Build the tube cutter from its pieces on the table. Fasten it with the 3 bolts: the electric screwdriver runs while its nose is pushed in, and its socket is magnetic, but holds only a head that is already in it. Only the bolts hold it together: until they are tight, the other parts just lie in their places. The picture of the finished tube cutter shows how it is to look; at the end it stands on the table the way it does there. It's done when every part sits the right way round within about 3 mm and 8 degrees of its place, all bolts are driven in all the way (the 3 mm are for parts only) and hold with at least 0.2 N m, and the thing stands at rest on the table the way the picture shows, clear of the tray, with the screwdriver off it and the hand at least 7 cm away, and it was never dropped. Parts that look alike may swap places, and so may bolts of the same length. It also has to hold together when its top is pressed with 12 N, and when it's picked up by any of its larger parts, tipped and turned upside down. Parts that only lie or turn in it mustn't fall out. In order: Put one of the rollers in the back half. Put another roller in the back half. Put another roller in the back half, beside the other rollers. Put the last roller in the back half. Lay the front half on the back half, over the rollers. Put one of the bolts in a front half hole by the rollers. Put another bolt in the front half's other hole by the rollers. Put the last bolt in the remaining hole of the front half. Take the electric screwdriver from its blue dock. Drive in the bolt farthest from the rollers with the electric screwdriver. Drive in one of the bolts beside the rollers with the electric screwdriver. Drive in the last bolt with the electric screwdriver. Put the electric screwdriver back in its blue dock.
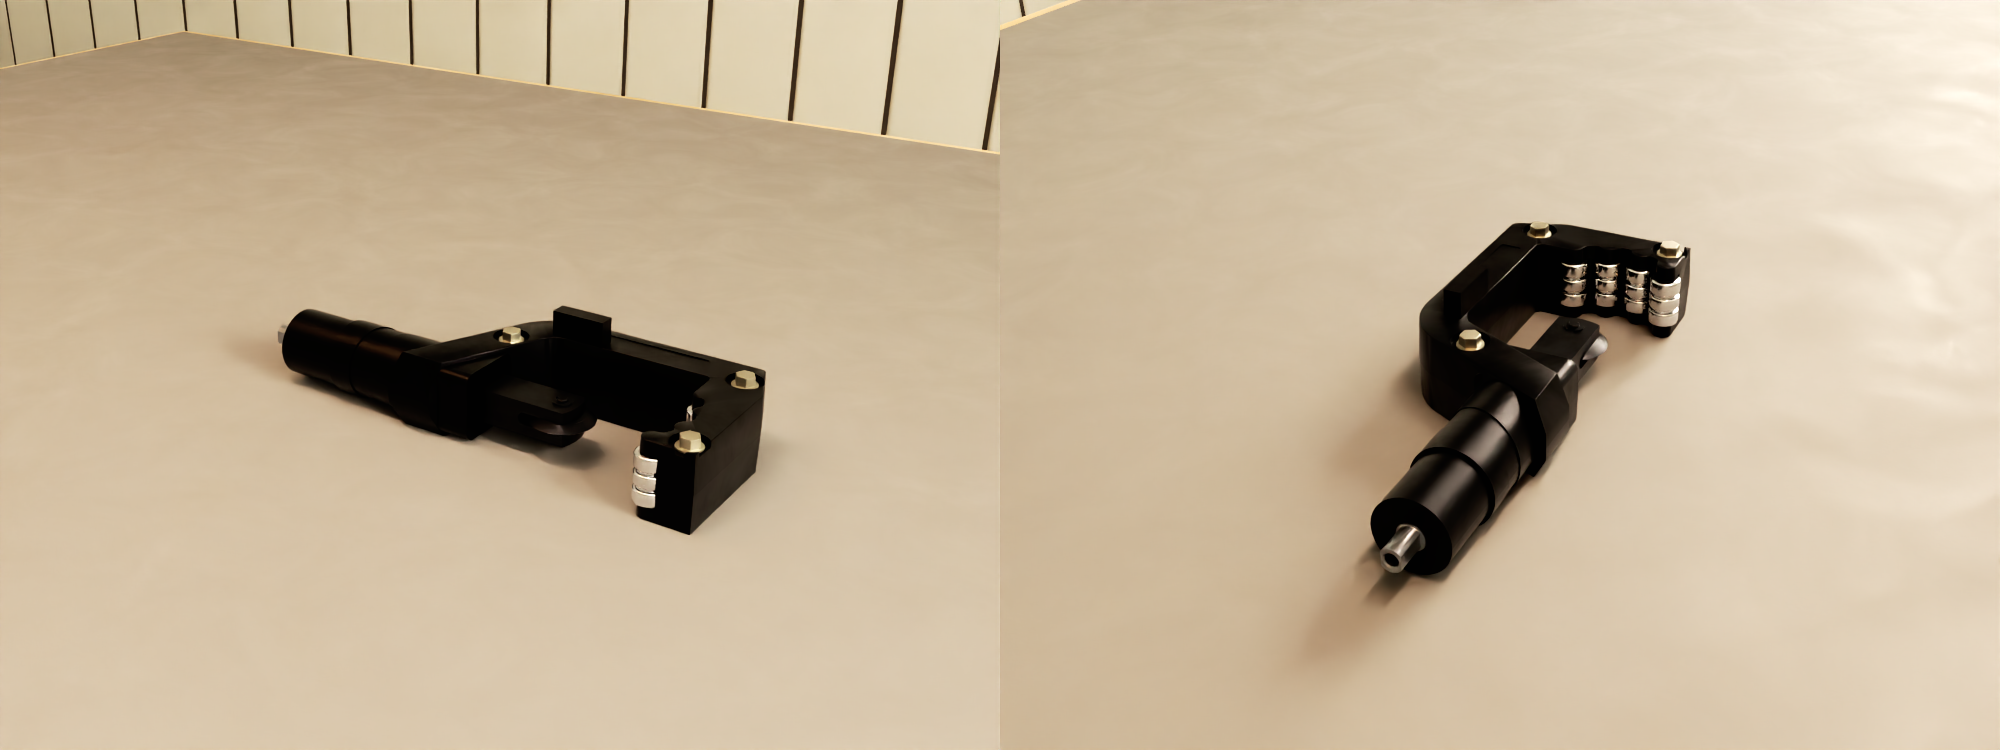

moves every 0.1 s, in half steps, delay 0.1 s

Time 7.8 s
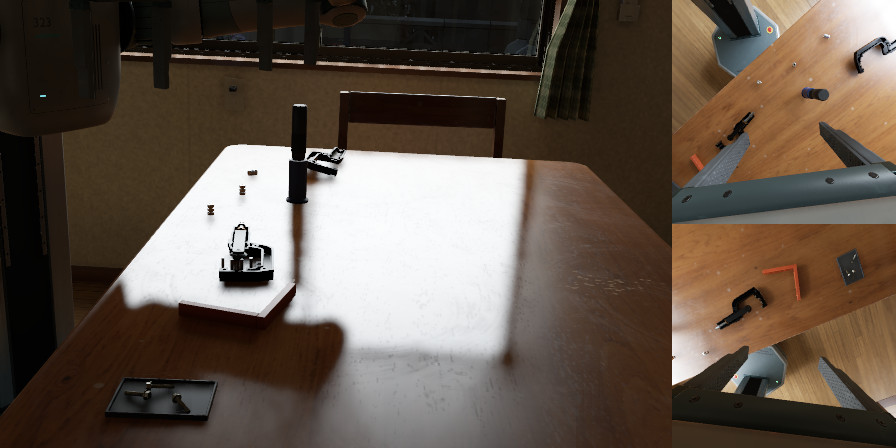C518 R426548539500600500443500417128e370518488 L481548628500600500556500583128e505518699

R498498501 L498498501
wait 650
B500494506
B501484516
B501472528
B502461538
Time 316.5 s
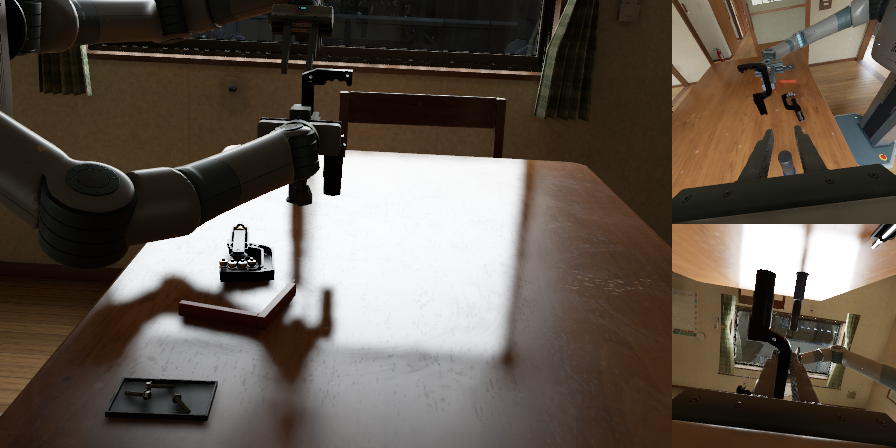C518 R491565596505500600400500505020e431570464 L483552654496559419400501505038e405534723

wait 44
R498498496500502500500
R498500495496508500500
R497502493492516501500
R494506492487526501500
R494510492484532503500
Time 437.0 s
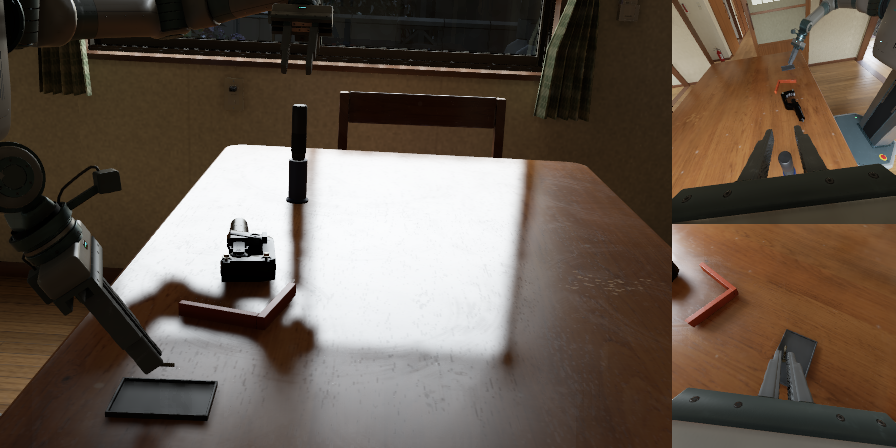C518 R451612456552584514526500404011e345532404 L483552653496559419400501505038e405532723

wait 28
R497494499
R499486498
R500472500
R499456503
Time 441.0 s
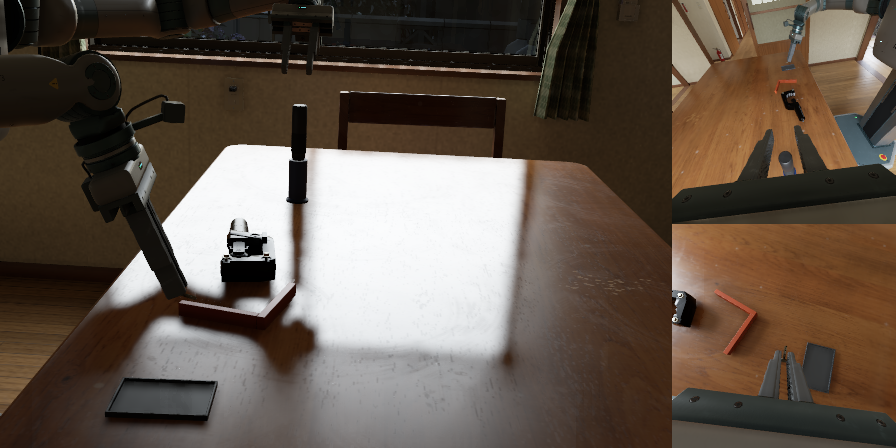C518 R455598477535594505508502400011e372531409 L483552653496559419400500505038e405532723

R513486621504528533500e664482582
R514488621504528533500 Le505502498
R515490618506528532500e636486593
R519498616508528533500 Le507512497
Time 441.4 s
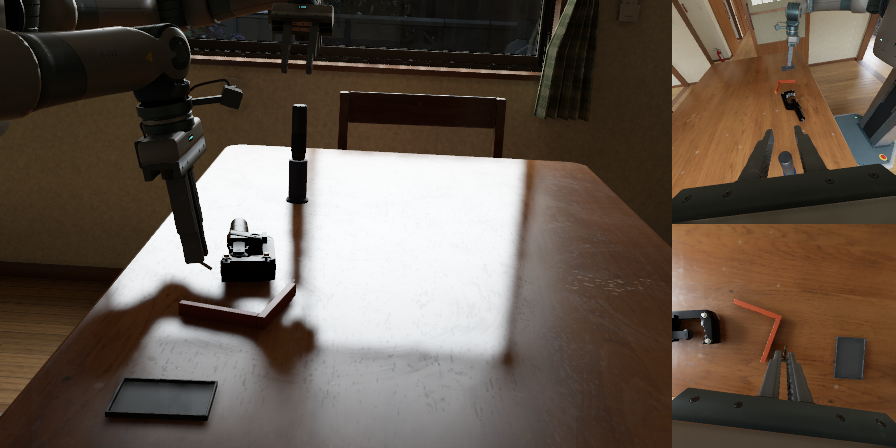C518 R458595499515599501489503401011e401528422 L483552654496559419400501505038e405531723

R523496615512528532500e605496593
R521504616514528531500 Le507508497
R521502616515528528500e582506590
R517506617515528528500
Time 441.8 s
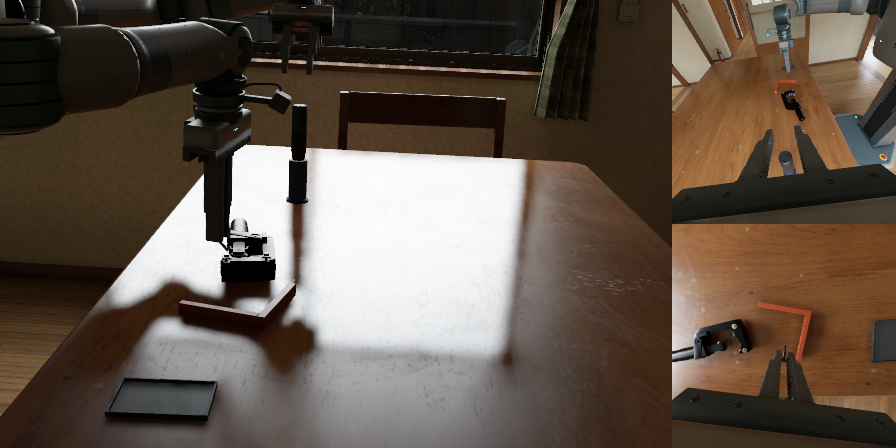C518 R462595520496600507471505404011e421528439 L483552654496559419400501505038e405532723

R517504617517528528500
R516510615519528529500
R518514615519528527500
R518514615520528526500
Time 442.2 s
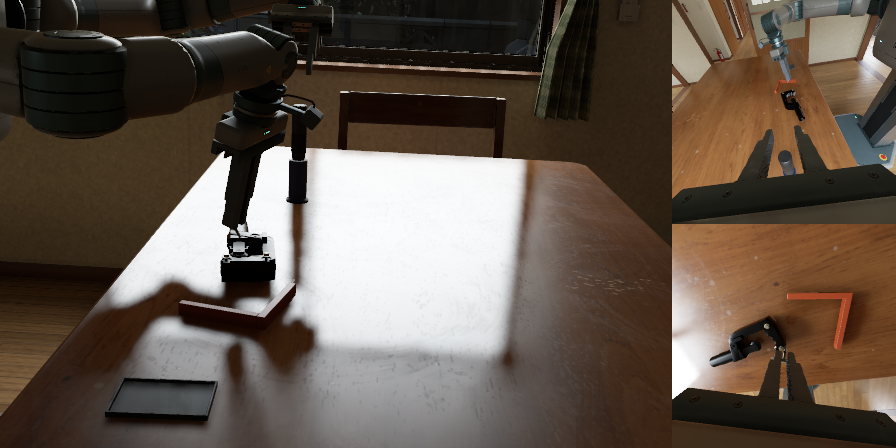C518 R465597541479596518454507412011e433532454 L483552654496559419400501505038e405532723

R518514615522526525500e534540572
R516512613523526523500 Le506508495
R512516606522524521500
R509524588518522516500
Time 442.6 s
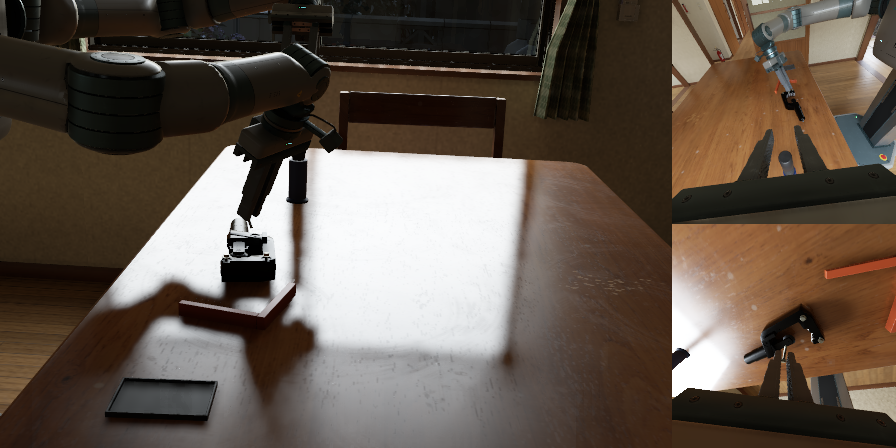C518 R469600562469589534439509421011e439538467 L483552654496559419400501505038e405532723

R504528564514516511500
R501526537510510507500
R497522517
hold
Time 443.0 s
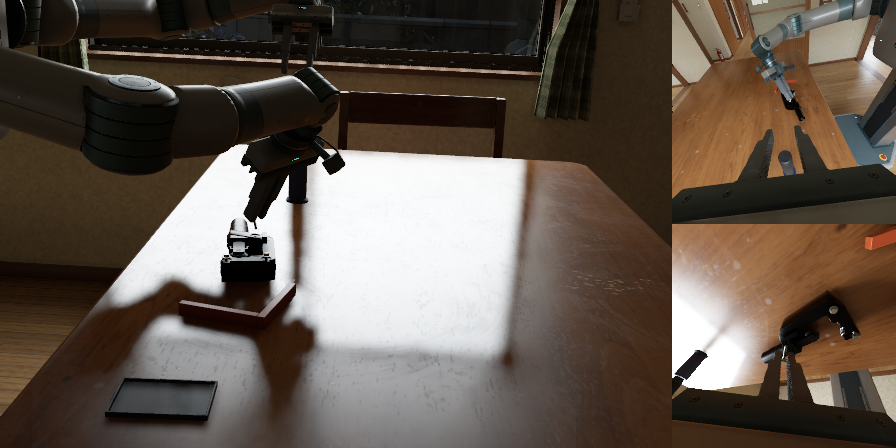C518 R470604573466583544431510428011e441546474 L483552654496559419400501505038e405532723

hold
hold
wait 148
R499500498
R500504500498500505500
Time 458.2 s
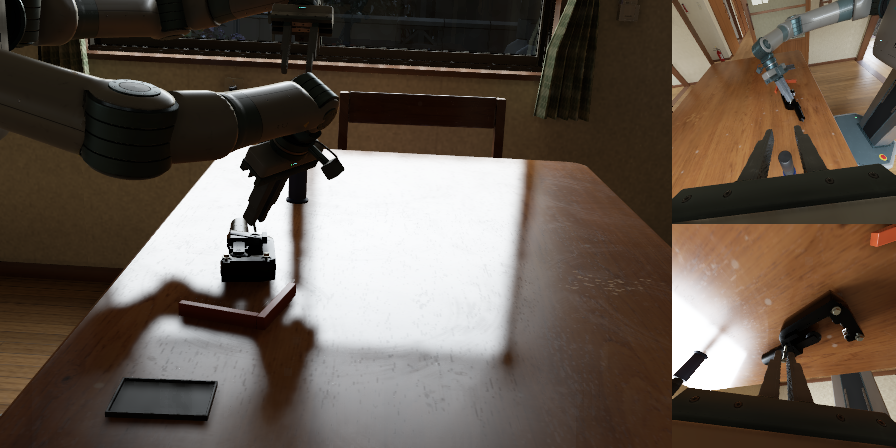C518 R469606573466583544431510428011e441547475 L483552654496559419400501505038e405532723

R500508500493500510500
R498510501494500511500
R498510501
R496506500
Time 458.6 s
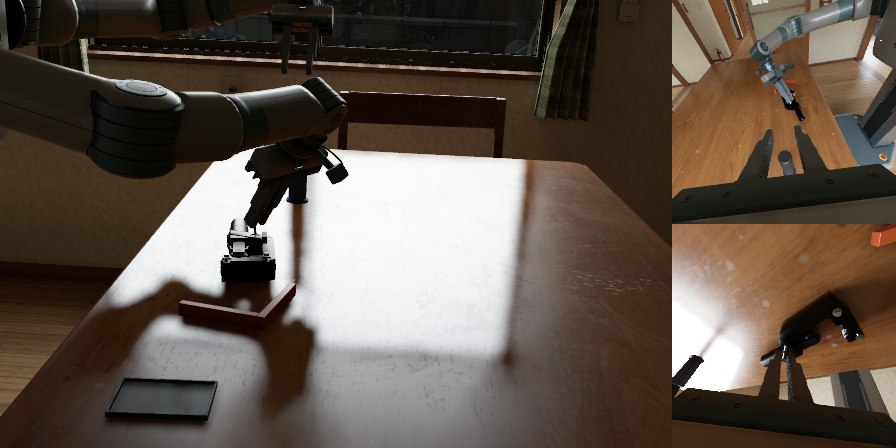C518 R470607573461582542431504428011e442548478 L483552654496559419400501505038e405532723

R496504500
hold
R498500501502500504500
R498498501508500508500
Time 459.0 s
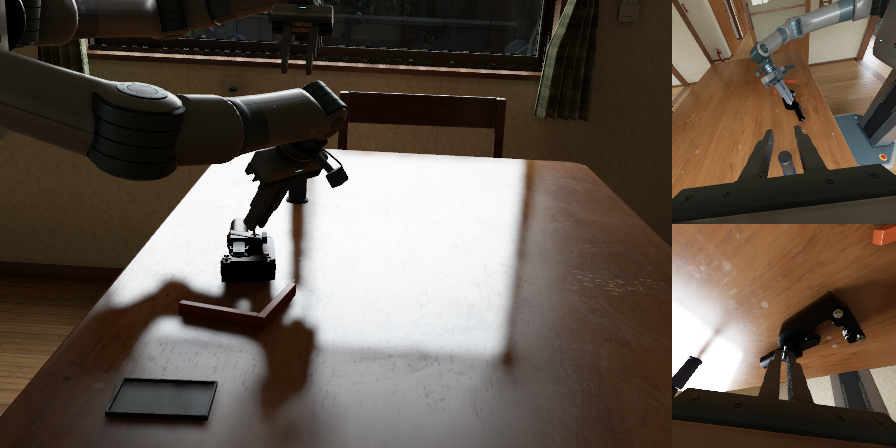C518 R470608573461582542431504428011e442549478 L483552654496559419400501505038e405532723

R497500499512500512500
R498500496518500516500
R498502496519500518500
R500502496519500518500
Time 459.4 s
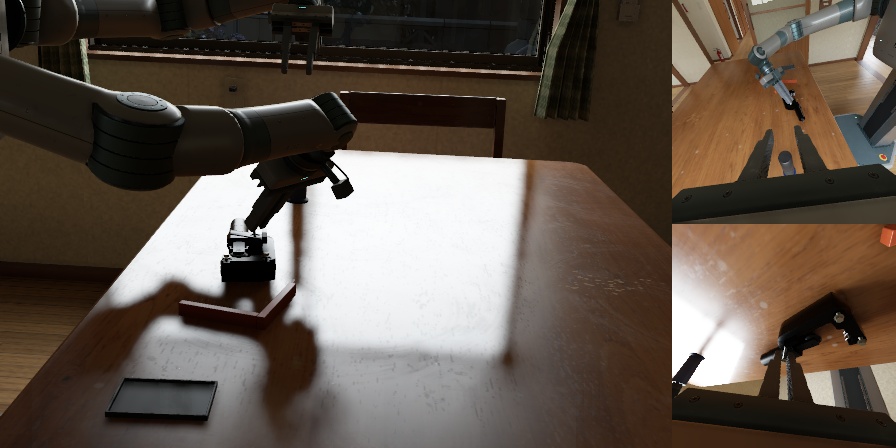C518 R470608573455576547431504428011e442552479 L483552654496559419400501505038e405532723

R500504496519500518500
R500504496515500515500
R499506498511500510500
R499506498
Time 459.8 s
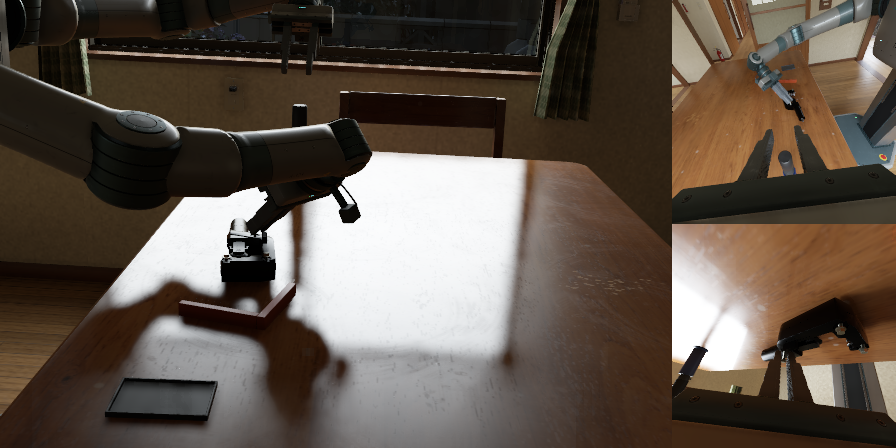C518 R470609572447565555430504428011e441558480 L483552654496559419400501505038e405532723

hold
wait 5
R497498499
hold
R497498499501500502514
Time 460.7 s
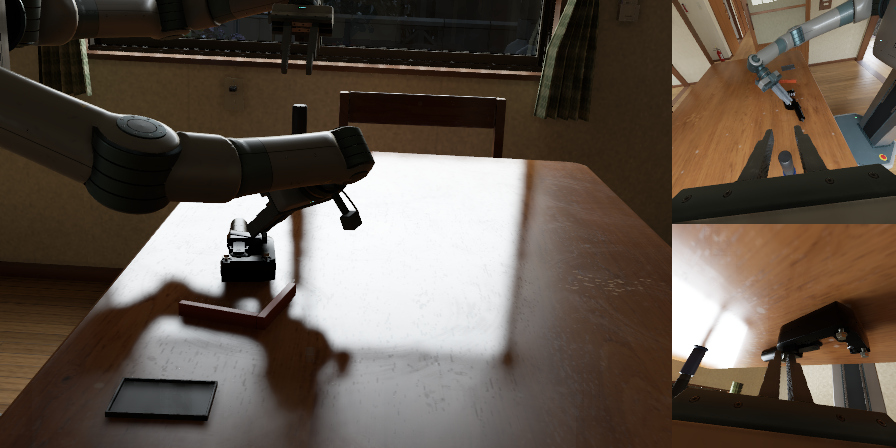C518 R471610572447564555430504428011e440559481 L483552654496559419400501505038e405532723

R497498499501500502506
hold
hold
hold
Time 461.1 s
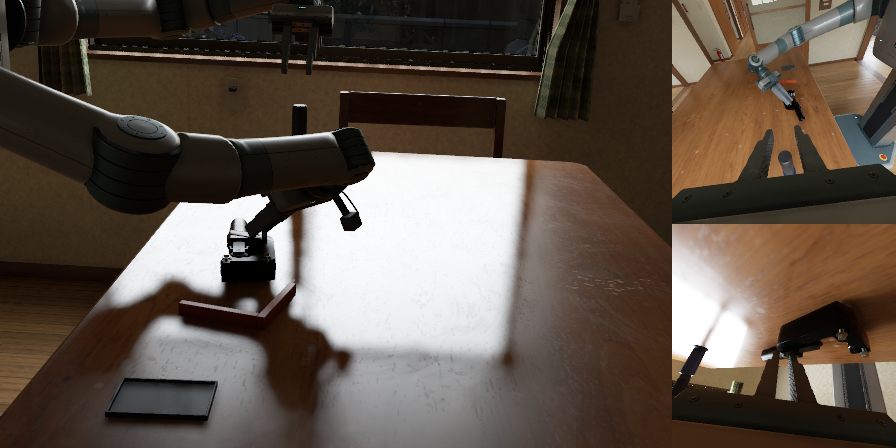C518 R470610573446563556430503428017e440559481 L483552654496559419400501505038e405532723

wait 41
R497494499 L497498499502500499524
R497486499 L497498499506500499500
R497472497 L498500501515500500500
R497456493500502500500 L500502500525500498500
R495448485501508502540e499476468 L500504500534502498500
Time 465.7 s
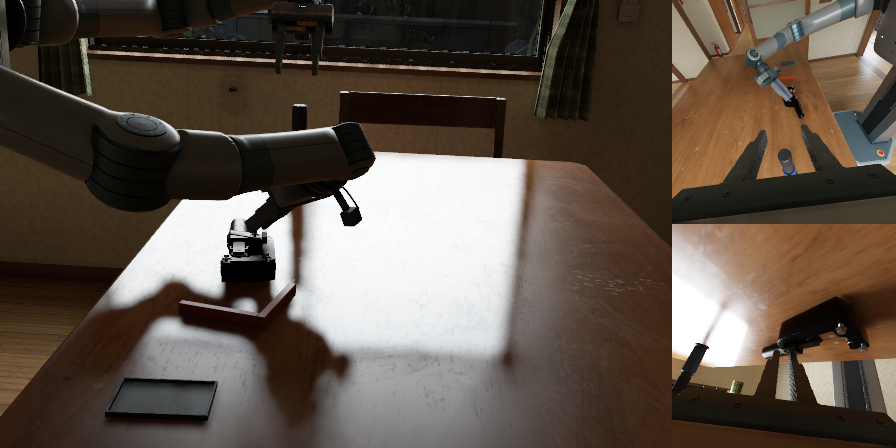C518 R470607572446563556430503429017e440558481 L483553654496563423400500505062e405532723

R495450474503518501540 L497506503539502498500e526472484
R496464462504528505540e472492423 L497506503542502496500
R498476451505536506540 L498504505542500496500e525464482
R497492444505542506540 L497508503544500496500
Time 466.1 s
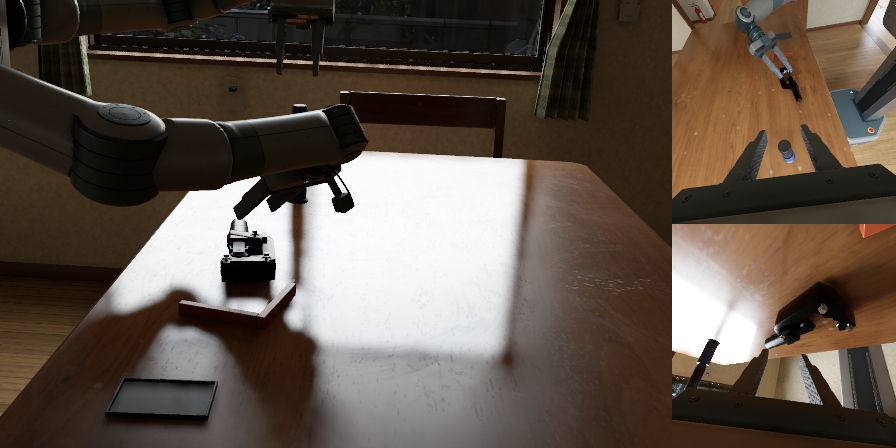C518 R470600568452562562422503438071e438554471 L484554655497580440400501506062e409527721

R497494440507544506527 L500506504544502496500
R495500439507544506500 L500510504545502498500
R494502442509544505500 L500508504542502496500
R495506445509544505500 L500508504542500496500
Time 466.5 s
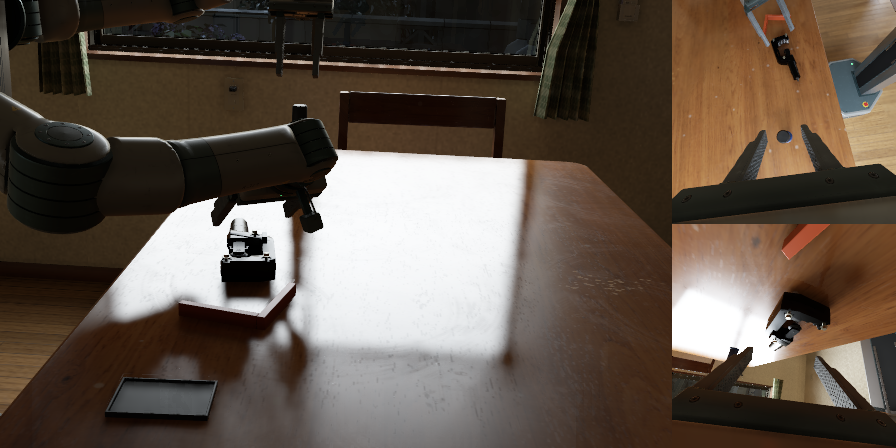C518 R470599558469558575408502461113e428556453 L484556656498593463400501507062e413522717

R497512449509542505500 L500508504542500496500
R498520455506534504500 L500512504542502496500
R498532466505526502500 L500518504538502496500
R499536478503516501500 L500528504530502498500
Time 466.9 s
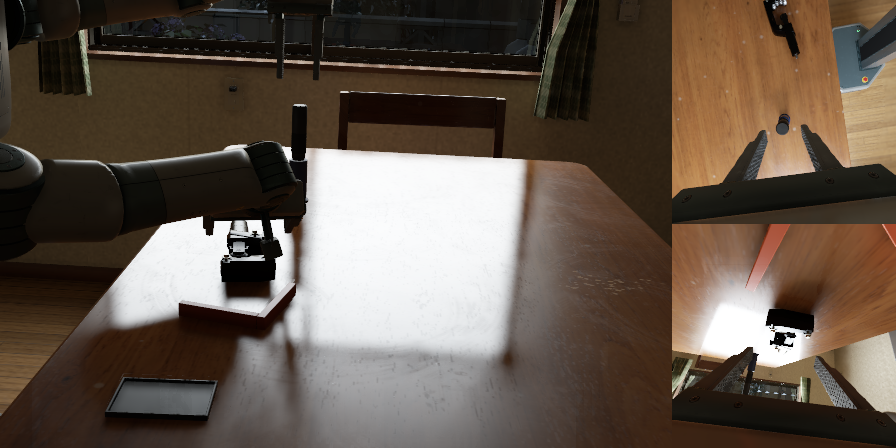C518 R470602549487554583401501484113e415559439 L484558657500599487400501508062e418518713

R497536488 L502538504522500499500
R498526495 L503542501513500499500e510506489
Re501512502 L502536499
L499522498
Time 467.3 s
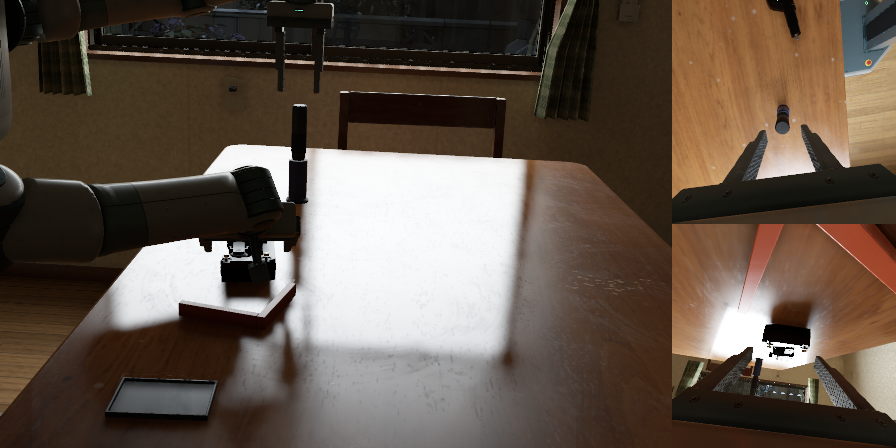C518 R470608547491553584401500489113e410562436 L485565658501600500400501508062e421518710

L497508499
hold
hold
hold
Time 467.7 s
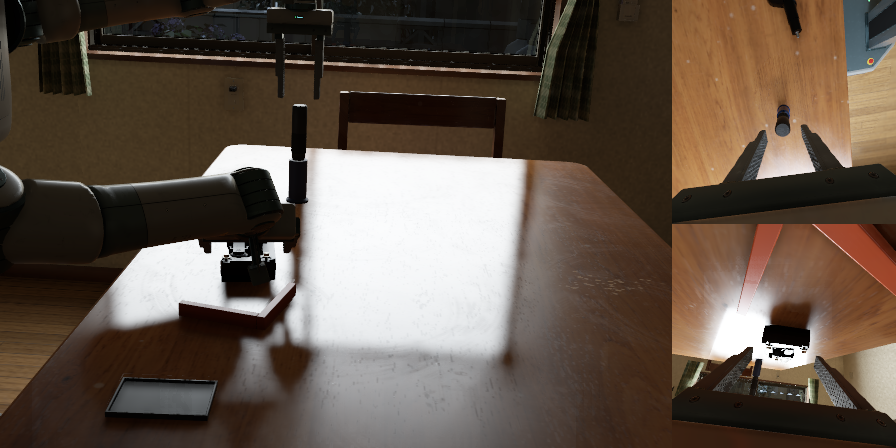C518 R470608547491553584401500489113e410563436 L485567658501600500400501508062e421518710

hold
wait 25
R498500501500502500488 L499502498500500500488
R498504501 L498510496
R499510498 L498524496
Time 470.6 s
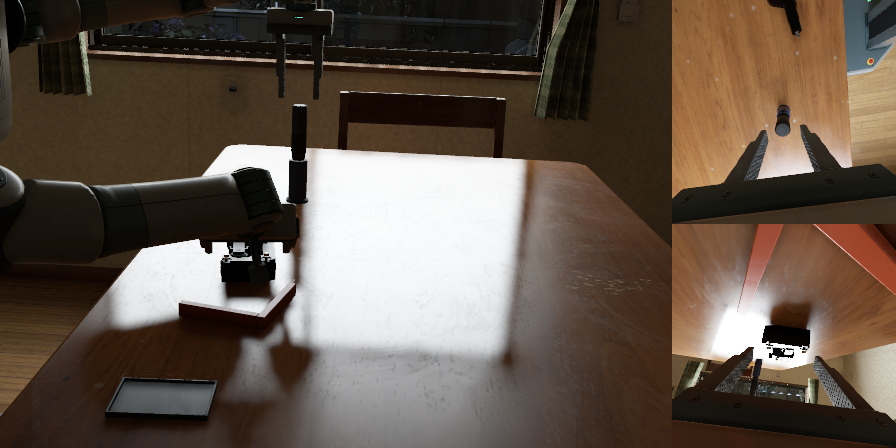C518 R470608547491553584401500489101e410563436 L485567658501600500400501508050e421519710

R499516498502500499500 L499540498
R499524498 L499554498
R498530501 L499562498
R498530501 L498564501
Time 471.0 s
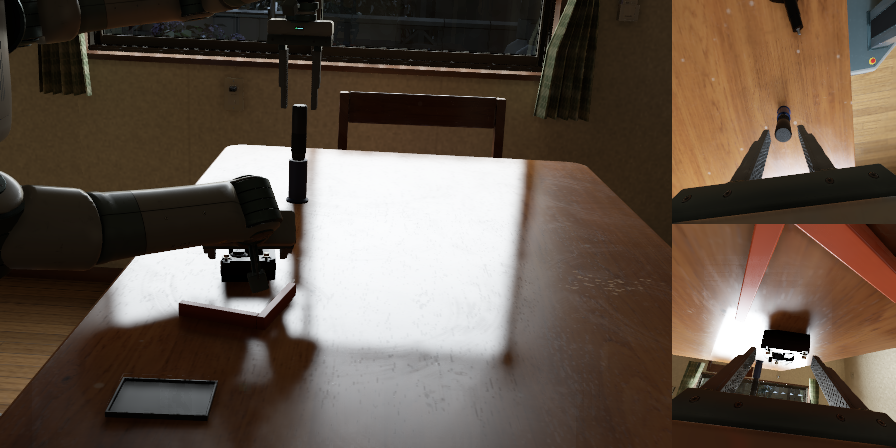C518 R470611547491553584401500490101e410565436 L485573657501600500400501508050e421521711

R498528501 L498562501
R497524499 L498552501
R497516499 L497540499
R497510499 L497524499
